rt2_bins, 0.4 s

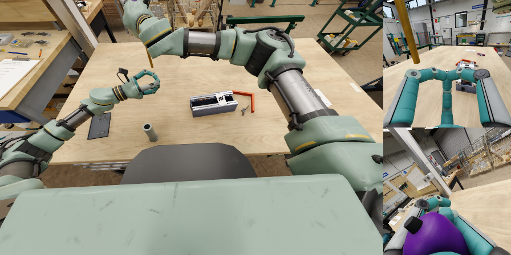R 653 180 395, 87 50 -3, 20 -39 -90, 10, tips 0 0 137, -14 -8 56, 18 -12 84. L 547 115 193, 41 -91 1, -82 -36 45, 0, tips 0 8 132, 7 -4 132, -6 -4 132. Base. Camera 93 -1 575, 49 -3 -87, -5 -100 0

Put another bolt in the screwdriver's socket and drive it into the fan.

0 114 122 127 128 128 128 255 128 128 128 128 128 128 128 128 128 128 128 128 128 128 128 255 128 128 128 128 128 128 128 128 128 128 128 128
